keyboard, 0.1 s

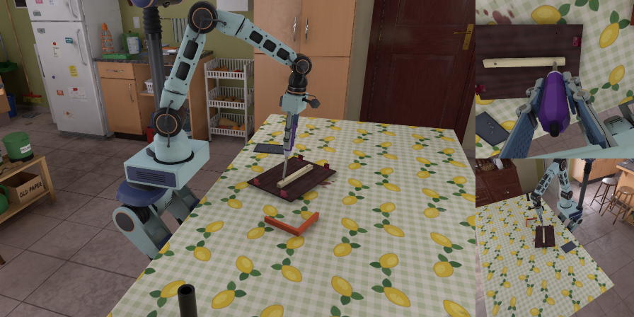R 174 536 1242, -10 99 -2, -48 -6 -87, 28. Base. Camera 726, -1 43 90, 100 3 0

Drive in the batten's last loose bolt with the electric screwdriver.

> x27
